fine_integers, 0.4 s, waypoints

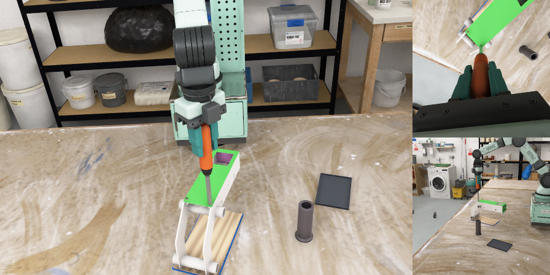R 542 19 1107, 0 1 -100, -65 76 1, 29. Camera 1247 88 1579, -84 -8 -54, -4 100 -8
54202,1933,110743,-10802,29489,114,2900

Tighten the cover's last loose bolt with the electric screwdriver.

53028,-1358,112745,-10795,29381,105,26
